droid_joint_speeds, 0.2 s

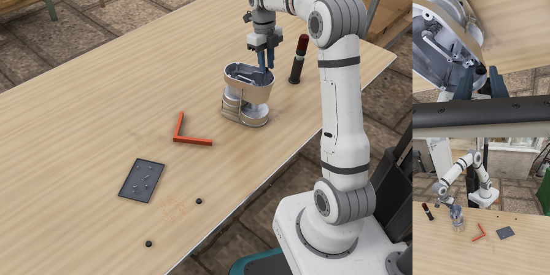R joints 89 27 87 -5 80 -18, 49 -515 958, -10 23 -97, -94 -35 1, 25. Torso joints 380. Base. Camera 508 372 1679, -19 -65 -74, -96 27 1

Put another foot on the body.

[0.00, -0.01, -0.02, 0.00, 0.03, -0.01, 0.71, 0.000, 0.000, 0.000, 0.00]
